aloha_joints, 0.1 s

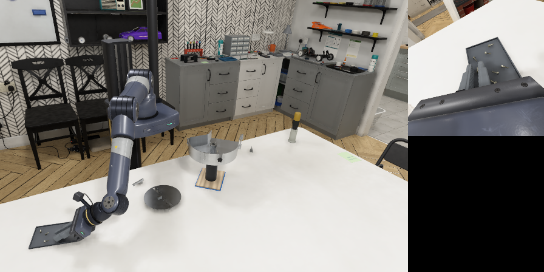R joints 39 95 36 -71 65 -56, 429 -547 27, -43 -75 -50, -87 50 0, 12. Torso joints 586. Base. Camera 1225 -650 776, -65 61 -46, 66 75 5
[0.684, 1.653, 0.625, -1.237, 1.131, -0.983, 0.11, 0.586, 0.000, 0.000, 0.000]

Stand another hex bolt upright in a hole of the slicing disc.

[0.683, 1.653, 0.628, -1.237, 1.131, -0.980, 0.11, 0.585, 0.000, 0.000, 0.000]
